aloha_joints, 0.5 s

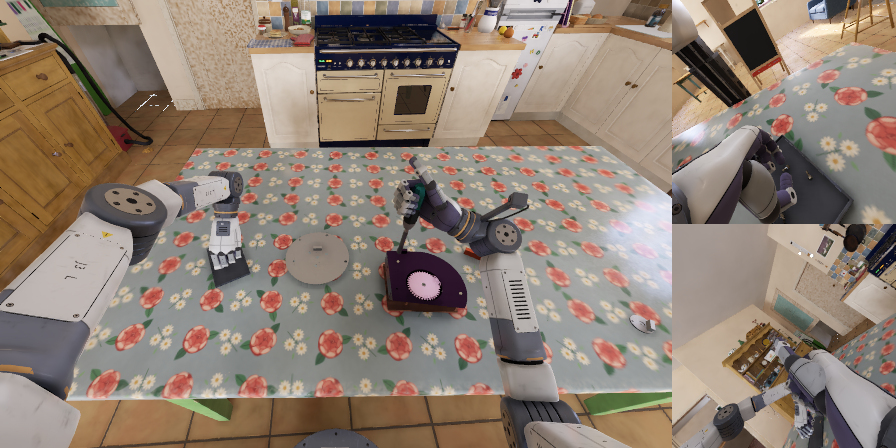R joints 14 17 1 103 111 -62 20, 505 -109 1065, -28 94 18, 95 25 19, 0, tips 68 94 79, 22 42 73, 5 38 70, -11 35 67, -27 38 68. L joints 80 19 -128 32 -56 99 19, 564 326 779, -3 17 -99, 99 14 0, 5, tips 18 -32 107, 18 -61 108, 6 -44 74, -10 -40 66, -21 -39 60. Torso joints 683. Base. Camera 130 0 1394, 68 0 -73, 0 -100 0
[1.397, 0.324, -2.233, 0.562, -0.972, 1.733, 0.340, 0.05, 0.018, -0.032, 0.107, 0.018, -0.061, 0.108, 0.006, -0.044, 0.074, -0.010, -0.040, 0.066, -0.021, -0.039, 0.060, 0.244, 0.294, 0.019, 1.792, 1.946, -1.090, 0.344, 0.00, 0.068, 0.094, 0.079, 0.022, 0.042, 0.073, 0.005, 0.038, 0.070, -0.011, 0.035, 0.067, -0.027, 0.038, 0.068, 0.683, 0.000, 0.000, 0.000]

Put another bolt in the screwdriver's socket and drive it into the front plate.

[1.372, 0.336, -2.218, 0.587, -0.951, 1.691, 0.412, 0.05, 0.018, -0.032, 0.107, 0.018, -0.062, 0.108, 0.006, -0.044, 0.073, -0.010, -0.040, 0.066, -0.021, -0.039, 0.060, 0.244, 0.296, 0.018, 1.795, 1.943, -1.089, 0.346, 0.00, 0.064, 0.096, 0.079, 0.022, 0.042, 0.070, 0.005, 0.039, 0.064, -0.012, 0.037, 0.063, -0.027, 0.039, 0.064, 0.683, 0.000, 0.000, 0.000]
